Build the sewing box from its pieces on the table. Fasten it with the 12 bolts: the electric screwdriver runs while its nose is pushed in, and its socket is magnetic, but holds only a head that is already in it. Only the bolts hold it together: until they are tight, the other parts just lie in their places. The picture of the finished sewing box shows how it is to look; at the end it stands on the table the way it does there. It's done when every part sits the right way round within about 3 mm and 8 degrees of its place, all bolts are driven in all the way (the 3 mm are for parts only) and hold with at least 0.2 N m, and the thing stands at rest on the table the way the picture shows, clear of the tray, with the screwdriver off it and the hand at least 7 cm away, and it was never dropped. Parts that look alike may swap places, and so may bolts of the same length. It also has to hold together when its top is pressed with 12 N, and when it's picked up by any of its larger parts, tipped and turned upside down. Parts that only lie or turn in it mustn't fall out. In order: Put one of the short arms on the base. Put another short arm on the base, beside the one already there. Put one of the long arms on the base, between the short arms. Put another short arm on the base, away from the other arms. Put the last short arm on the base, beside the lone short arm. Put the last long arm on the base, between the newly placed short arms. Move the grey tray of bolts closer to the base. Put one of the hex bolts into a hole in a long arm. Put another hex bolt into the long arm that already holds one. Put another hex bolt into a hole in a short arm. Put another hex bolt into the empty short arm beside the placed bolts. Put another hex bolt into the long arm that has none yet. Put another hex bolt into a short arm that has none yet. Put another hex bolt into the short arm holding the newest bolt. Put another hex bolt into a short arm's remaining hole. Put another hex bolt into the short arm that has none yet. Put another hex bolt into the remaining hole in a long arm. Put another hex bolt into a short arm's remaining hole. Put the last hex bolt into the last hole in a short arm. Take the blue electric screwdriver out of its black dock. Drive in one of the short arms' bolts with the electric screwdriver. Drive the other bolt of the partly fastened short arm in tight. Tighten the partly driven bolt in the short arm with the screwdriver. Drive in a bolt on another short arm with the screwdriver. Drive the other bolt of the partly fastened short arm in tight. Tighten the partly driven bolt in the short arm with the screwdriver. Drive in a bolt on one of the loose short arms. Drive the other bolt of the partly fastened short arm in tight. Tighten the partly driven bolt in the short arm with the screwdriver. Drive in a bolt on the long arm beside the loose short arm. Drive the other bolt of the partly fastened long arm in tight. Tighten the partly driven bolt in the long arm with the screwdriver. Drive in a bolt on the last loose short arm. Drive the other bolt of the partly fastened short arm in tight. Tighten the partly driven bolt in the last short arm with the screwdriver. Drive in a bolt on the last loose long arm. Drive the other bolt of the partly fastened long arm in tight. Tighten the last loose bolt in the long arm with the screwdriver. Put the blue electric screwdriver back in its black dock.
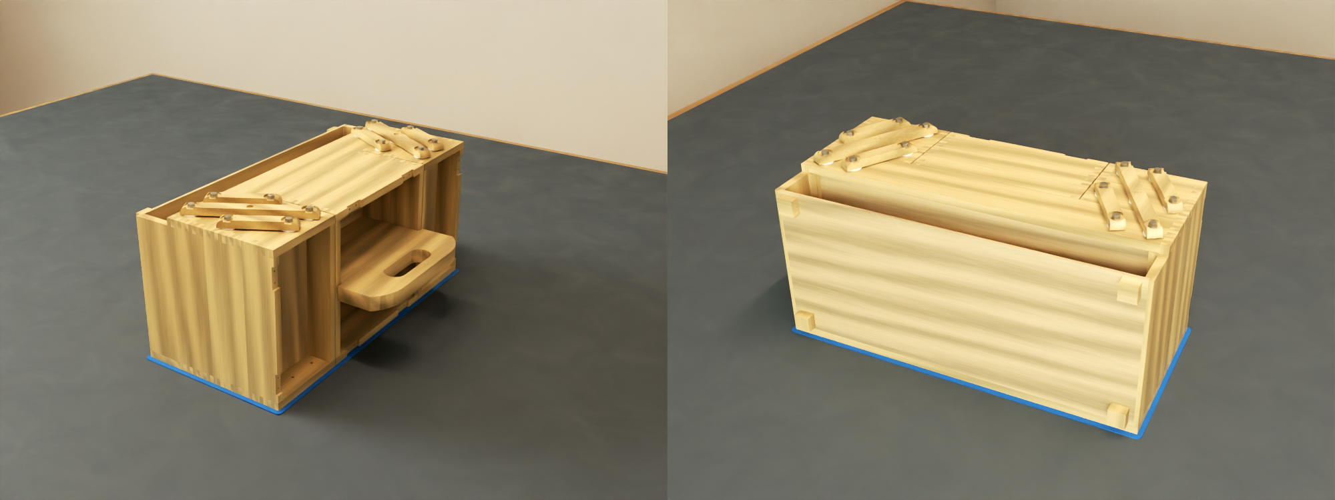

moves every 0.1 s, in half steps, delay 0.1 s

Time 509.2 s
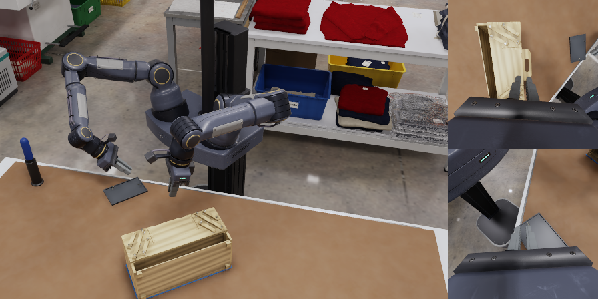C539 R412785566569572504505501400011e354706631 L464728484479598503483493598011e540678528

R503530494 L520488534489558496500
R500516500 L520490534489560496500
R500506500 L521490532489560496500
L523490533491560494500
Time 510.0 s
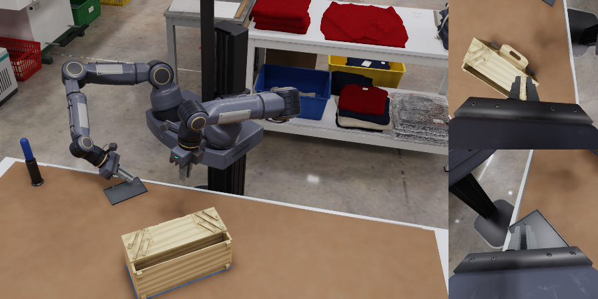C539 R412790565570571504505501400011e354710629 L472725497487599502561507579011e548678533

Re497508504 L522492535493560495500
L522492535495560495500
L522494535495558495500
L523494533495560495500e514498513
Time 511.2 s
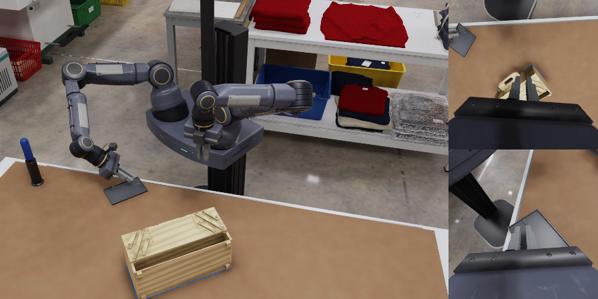C539 R412790565570571504505501400011e354711630 L486722517499600501592501461011e559678542

L505498507500512498500e500488510
L501498504
hold
hold
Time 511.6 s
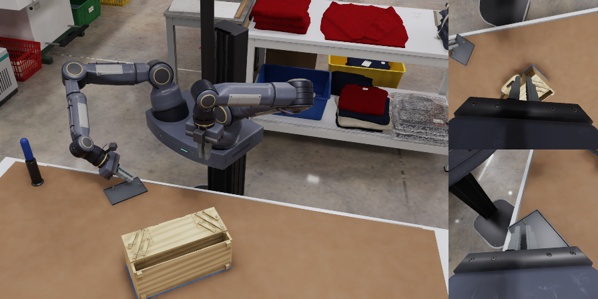C539 R412790565570571504505501400011e354711630 L486722517500600501590501456011e559677543

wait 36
R500496502
R500494500500498500500
R502490498500494500500
R503486496500488500500
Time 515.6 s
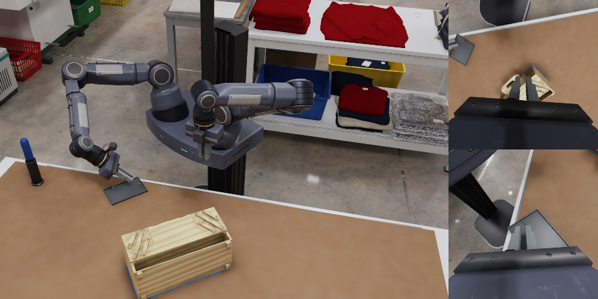C539 R412789565570571505506501400011e354710629 L486722517500600501590501456011e559677543

R501486494498482500500
R501492494498476500500
R501500494500476500500
R501506496500482500500
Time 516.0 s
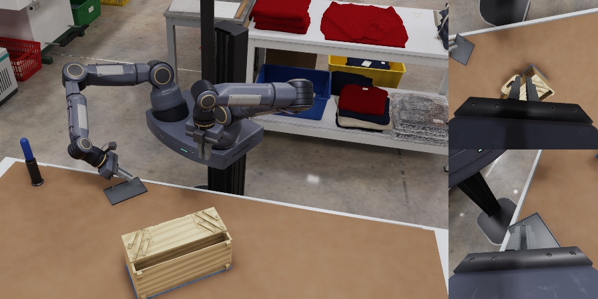C539 R413787564569571514520500402011e357711623 L486722517500600501590501456011e559677543

R500510498500488500500
R502510500
R502508502500498500500
hold
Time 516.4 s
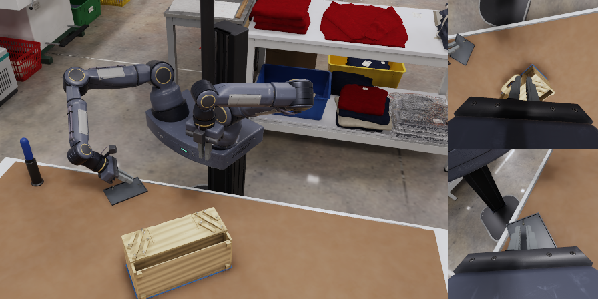C539 R413789563568571519527500404011e358713620 L486722517500600501590501456011e559677543

hold
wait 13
R504500503
R508502503
R515504507
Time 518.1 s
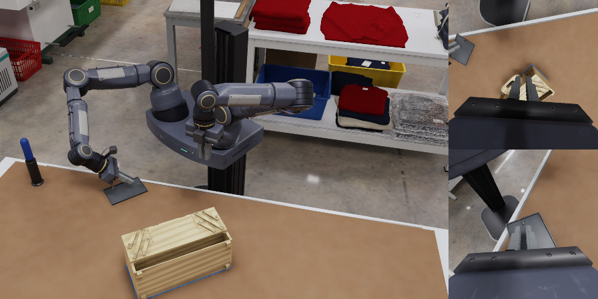C539 R413790563568571519527500404011e358713620 L486722517500600501590501456011e559677543

R521506508
R525506509500498500500
R525508509
R519508508
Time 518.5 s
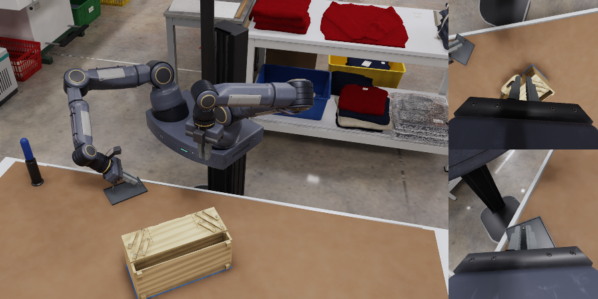C539 R418791564568571520528500404011e358714619 L486722517500600501590501456011e559677543

R511510506
R504510503
R502510502
R500506502e498512502
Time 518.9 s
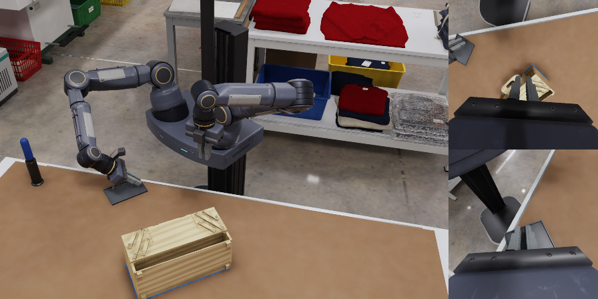C539 R420794565568571520528500404011e359715618 L486722517500600501590501456011e559677543

R500504502
hold
hold
R502498502498500500490
hold
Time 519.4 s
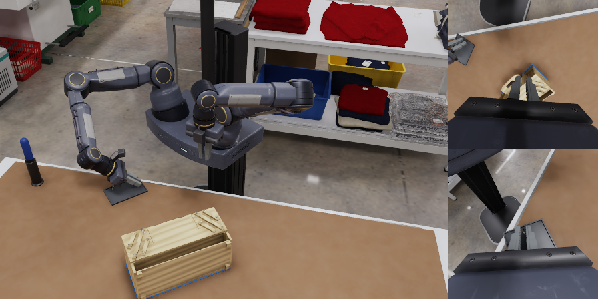C539 R420795565568571520528500404010e358716619 L486722517500600501590501456011e559677543

R500498502500500500500
hold
hold
R502500502
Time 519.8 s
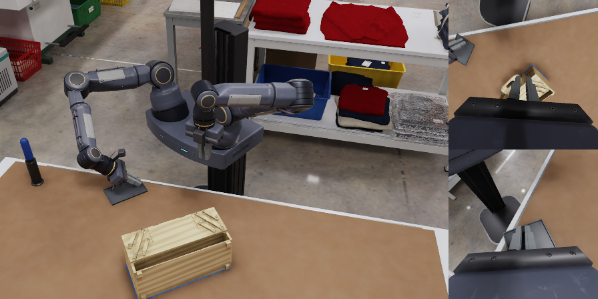C539 R420795565568571520528500404006e358716619 L486722517500600501590501456011e559677543

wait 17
R500496502
R500492502
R500480500496498501500
R500464498494496501500
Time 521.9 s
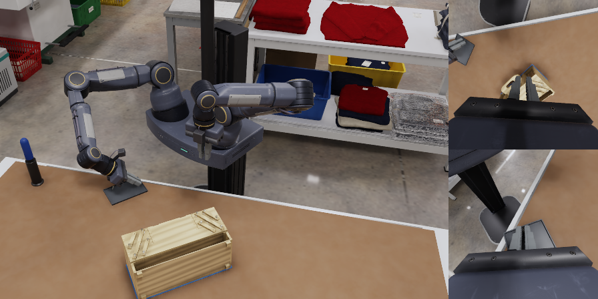C539 R420794565568571520528500404006e358715619 L486722517500600501590501456011e559677543

R496446491485492503500
R491432484475488506500
R487420473464482510500e500448520
R486414465457476512500
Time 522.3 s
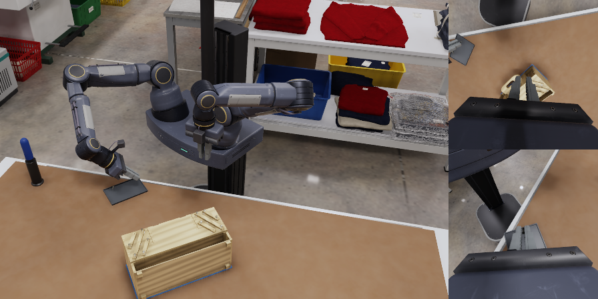C539 R418782562564576514535488407006e358705623 L486722517500600501590501456011e559677543

R488416455455474514500
R487416447454472516500e511456506
R484422440456470518500
R481426438456470518500
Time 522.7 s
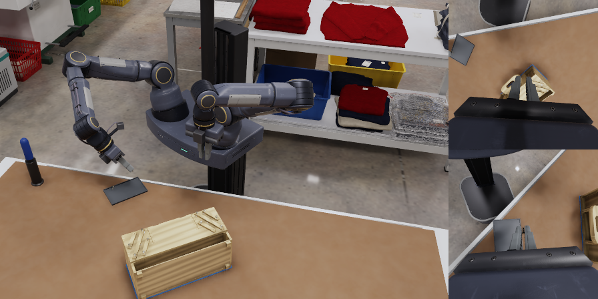C539 R415764551553585499555465424006e360695624 L486722517500600501590501456011e559677543

R478430431456470520500
R477434427457470523500
R476440422459468525500e521488475
R475442416458468527500
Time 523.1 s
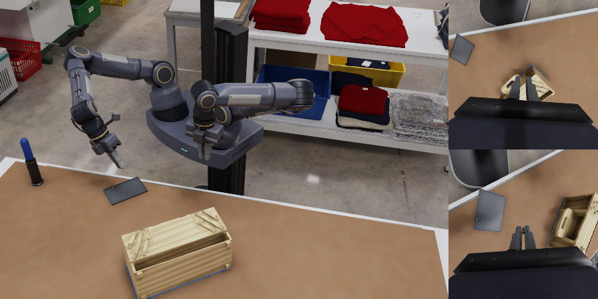C539 R411751538543589485573456448006e364690622 L486722517500600501590501456011e559677543

R475446412460468529500
R478446409462468532500
R476454410464470532500e530500457
R471460411465470534500
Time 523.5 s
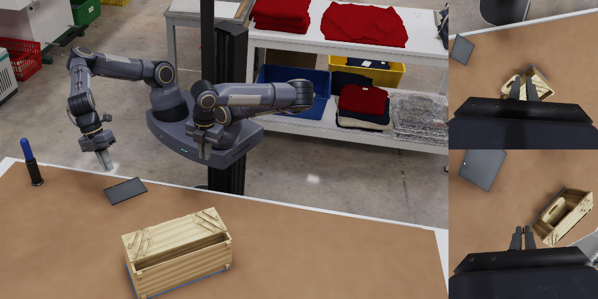C539 R405738517528590466592465484006e371688612 L486722517500600501590501456011e559677543

R470464409467470535500
R473470412469472535500
R476478422472476531500
R481484440479482525500
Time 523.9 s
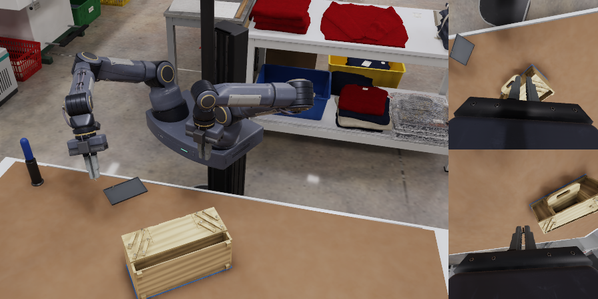C539 R399731498515586451599489511006e378689603 L486722517500600501590501456011e559677543

R486490463487488516500e514514478
R495496483492494509500
hold
hold
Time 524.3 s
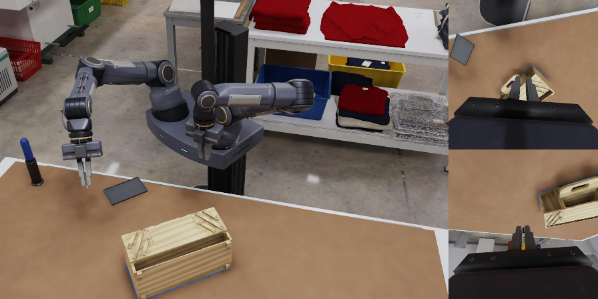C539 R397729490510583444598501519006e380691600 L486722517500600501590501456011e559677543

hold
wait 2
B500500504
R500498502 B500500517
B500500534
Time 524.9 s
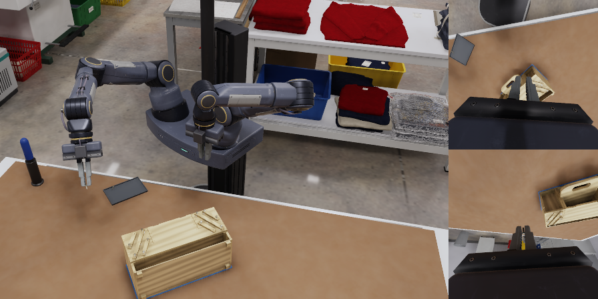C539 R398730490511582444598500520006e381691598 L487722517500600501590501457011e561677544

B501500549
B501500557
B501500558
B500500549
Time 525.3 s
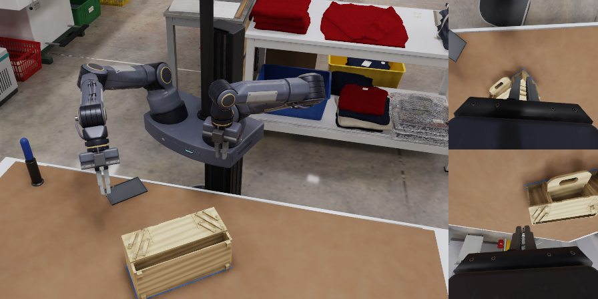C539 R421730479519583447594500534006e388691583 L505722519499600501596501471011e575677558

L499498504 B500500534
B500500516
hold
hold
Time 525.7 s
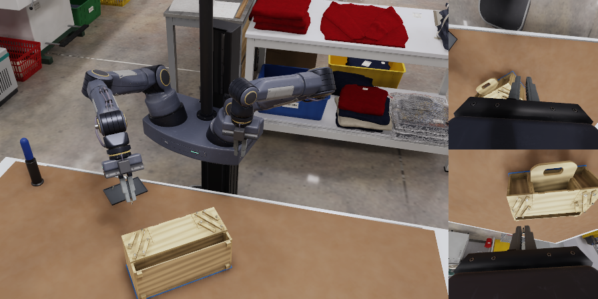C539 R434730474523583448591501541006e391691577 L515722522499600501598501479011e579677564

hold
hold
hold
hold
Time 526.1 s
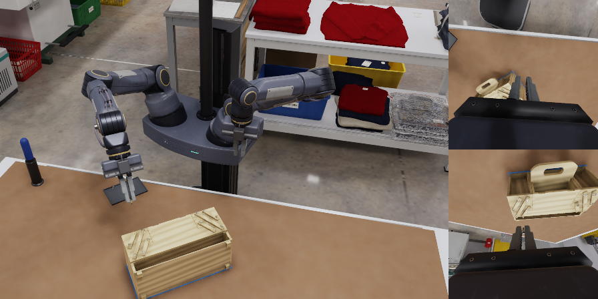C539 R434730474523583448591500541006e391691577 L514722522499600501598501479011e579677564

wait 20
R498502502
R498512498
R501528494
R502544490
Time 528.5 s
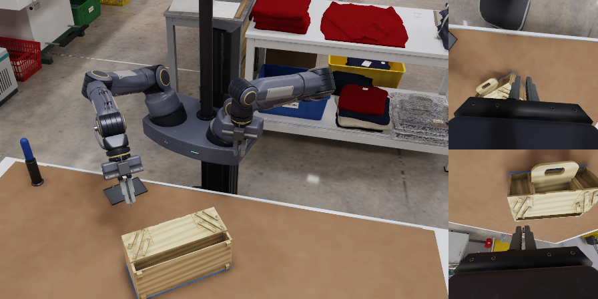C539 R434733473523583449591500541006e392693576 L514722522499600501598501479011e579677564

R502562488
R500574490
R501576492
R499566496e498538489
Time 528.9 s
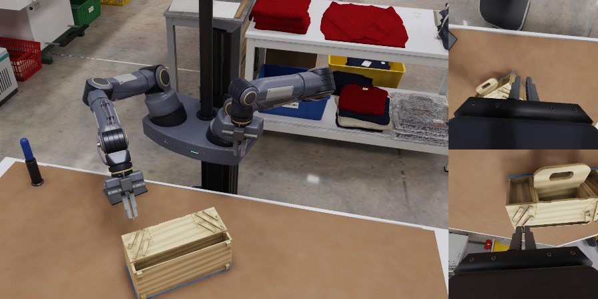C539 R434748471523583449591500541006e392699574 L514722522499600501598501479011e579677564

R498544500
R498526502
R500512502
hold
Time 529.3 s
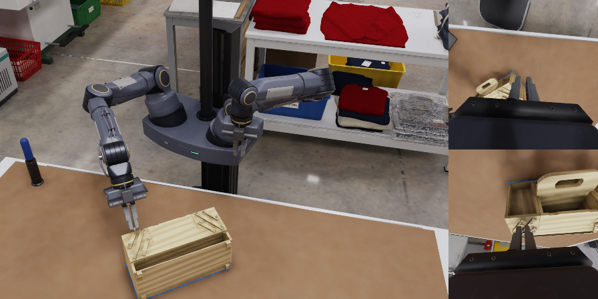C539 R434755470523582448591500541006e391703573 L514722522499600501598501479011e579677564

hold
hold
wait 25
R497500504
R497502504
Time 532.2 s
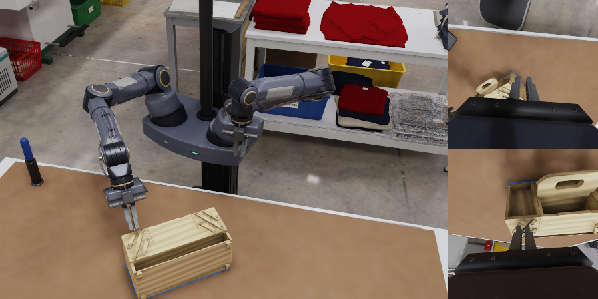C539 R434755470523583448591500541006e391703573 L514722522499600501598501479011e579677564

R498504502
R498506502
R497506504
R497506504
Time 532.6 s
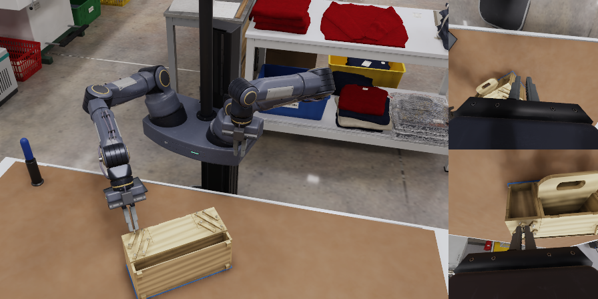C539 R434757470523583448591500541006e391704573 L514722522499600501598501479011e579677564

R498504502
R500504502
R499502504
hold
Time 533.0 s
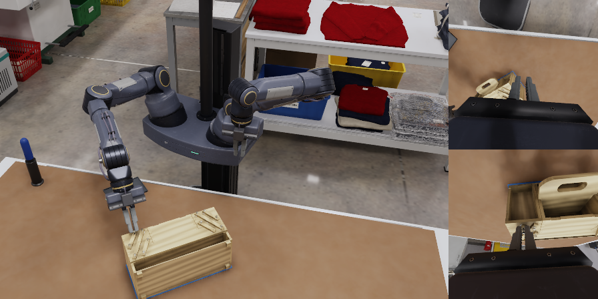C539 R434758470523583448591500541006e391704573 L514722522499600501598501479011e579677564

hold
hold
hold
hold
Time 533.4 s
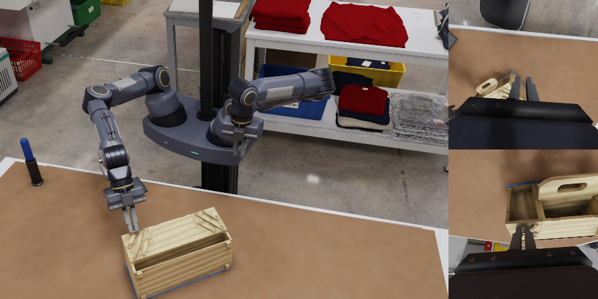C539 R434758470523583448591500541006e390704573 L514722522499600501598501479011e579677564

hold
hold
R497498504
hold
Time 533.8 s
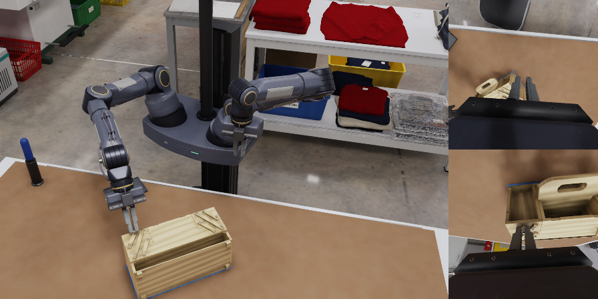C539 R434758470523583448591500541006e391704573 L514722522499600501598501479011e579677564

R498500502
R498500502
R498500502
hold
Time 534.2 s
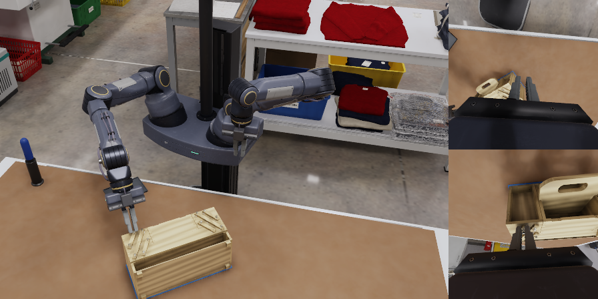C539 R433758470523583448591500541006e390705573 L514722522499600501598501479011e579677564

hold
hold
hold
hold
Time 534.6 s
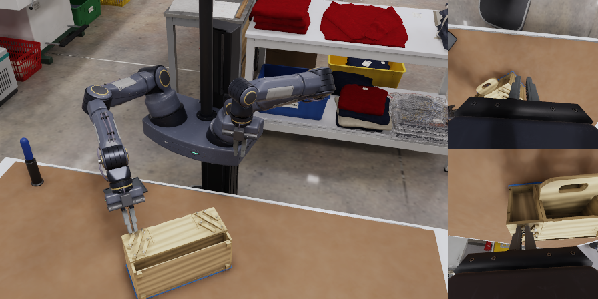C539 R433758470523583448591500541006e390705573 L514722522499600501598501479011e579677564

hold
hold
hold
hold
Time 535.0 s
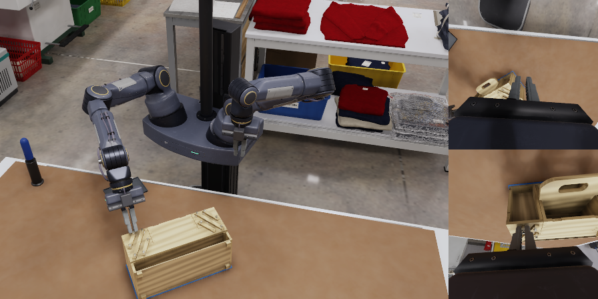C539 R433758470523583448591500541006e390705573 L514722522499600501598501479011e579677564

hold
hold
hold
R499498504500500500514
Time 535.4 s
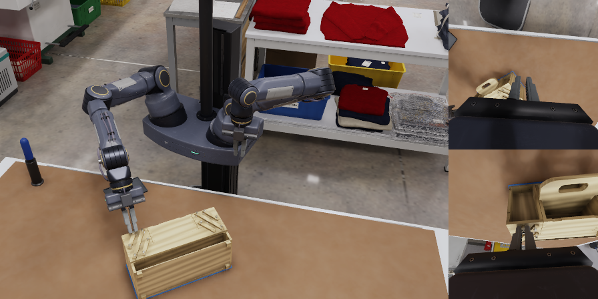C539 R433758470523583448591500541006e390705573 L514722522499600501598501479011e579677564

R499498504500500500505
hold
hold
hold
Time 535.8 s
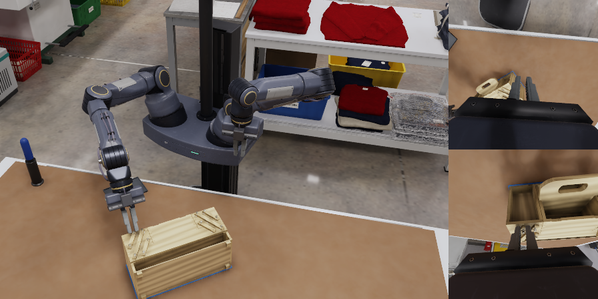C539 R433758470523583449591500541020e390705573 L514722522499600501598501479011e579677564

hold
hold
hold
hold
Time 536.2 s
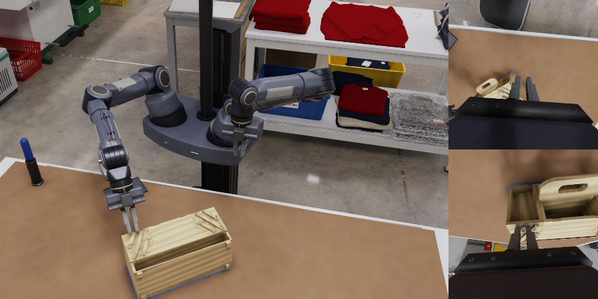C539 R433758470523583449591500541011e390705573 L514722522499600501598501479011e579677564

hold
hold
hold
hold
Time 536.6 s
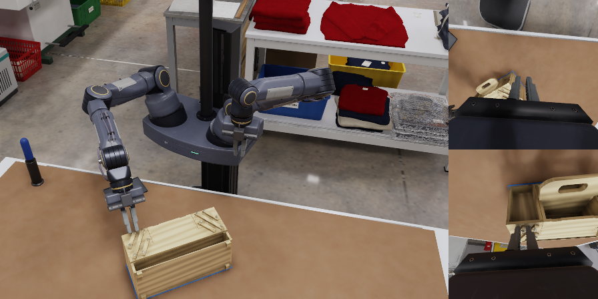C539 R433758470523583449591500541011e390705573 L514722522499600501598501479011e579677564

hold
hold
hold
hold
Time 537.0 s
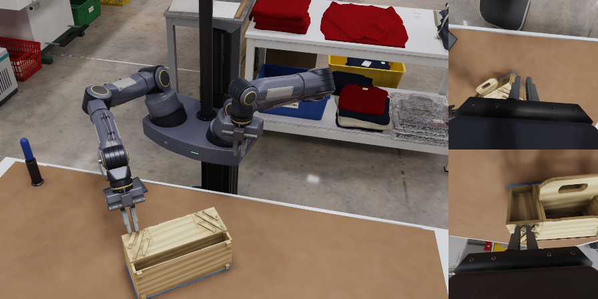C539 R433758470523583449591500541011e390705573 L514722522499600501598501479011e579677564

hold
hold
hold
hold
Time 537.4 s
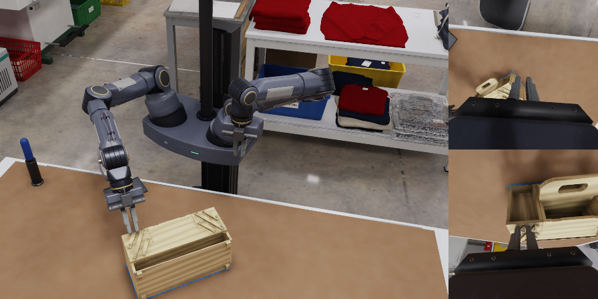C539 R433758470523583449591500541011e390705573 L514722522499600501598501479011e579677564

hold
hold
hold
hold
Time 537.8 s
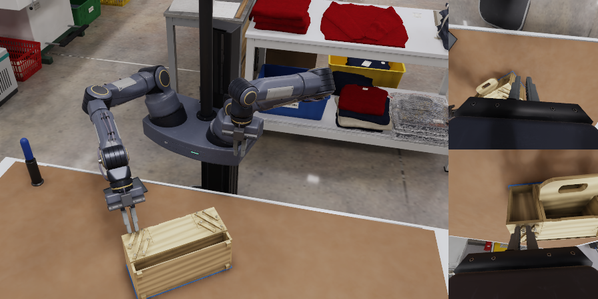C539 R433758470523583449591500541011e390705573 L514722522499600501598501479011e579677564

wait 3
R500496502
R499490504
R496478509497496504500
R491466517497490508503
R482454531493482517500
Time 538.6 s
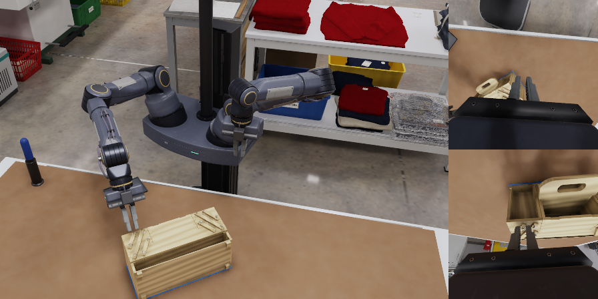C539 R433755471523583448590503543011e390703574 L514722522499600501598501479011e579677564

R475450546489472524500e457464535
R466452563486462532496
R460458572483456536500
R455466579483452538500
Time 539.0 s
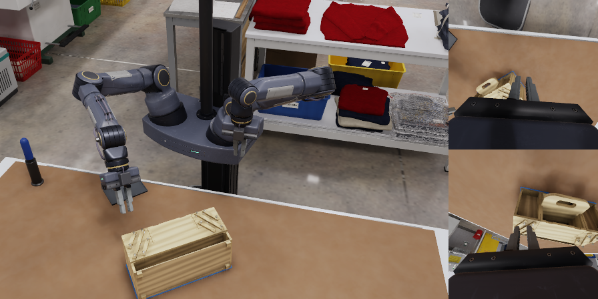C539 R427746481518582446576523561014e382695581 L514722522499600501598501479011e579676564

R452468583485452540506
R452472583486452542500e451468577
R450474584486452544500
R450478582488454543500
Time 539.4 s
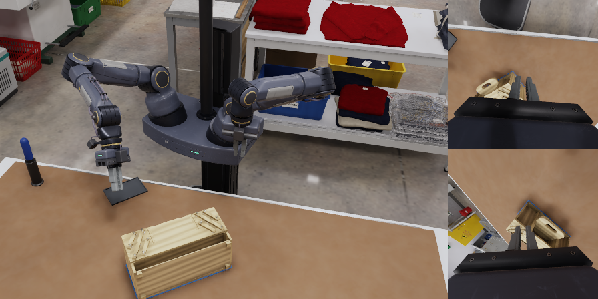C539 R416739501513580442534552578010e368685602 L514722522499600501598501479011e579677564

R450478586488452543500
R452480587488452543500e467474590
R454480583488454543500
R452482583490454545500
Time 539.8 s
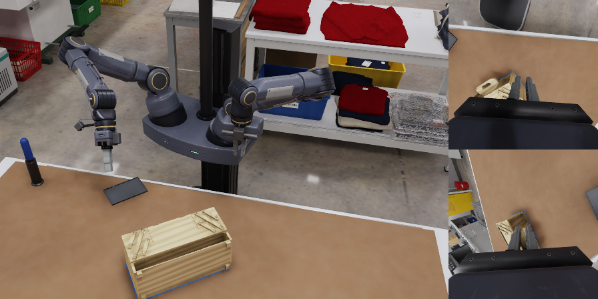C539 R406735518508578438488562577010e361678621 L514722522499600501598501479011e579677564

R450484582492454545500e484482597
R450486584492456545500
R450488584492456545500
R452490587493454548500e500494610
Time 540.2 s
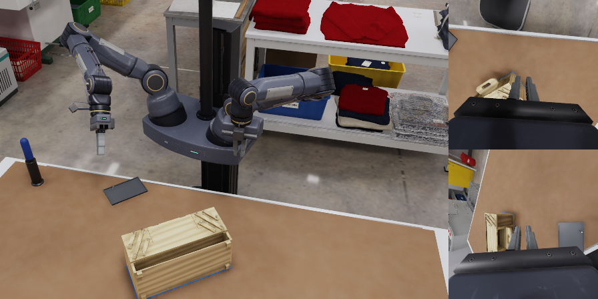C539 R396732536503576435444555562010e360673644 L514722522499600501598501479011e579677564

R456490585493456548500
R456490584494458546500e503516608
R454488585495458548500
R452490585497458548500
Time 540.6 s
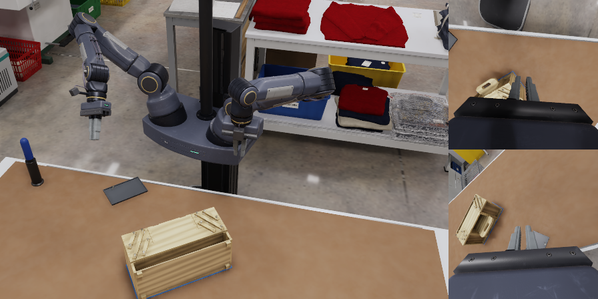C539 R386730555497573432412531536010e361676667 L514722522499600501598501479011e579677564

R455494579498460544500
R461496566497468536500
R468496551497476528500
R480496529499486518500
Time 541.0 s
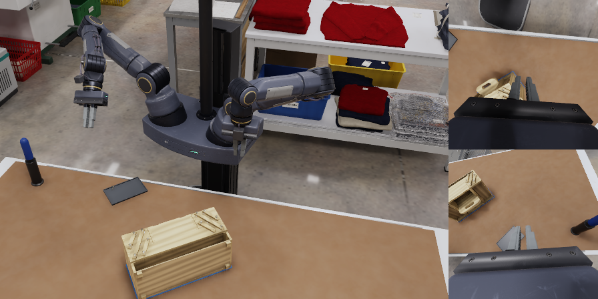C539 R378729569494571430401504513010e362688686 L514722522499600501598501479011e579677564

R492496513501492508500
R497498504
hold
hold
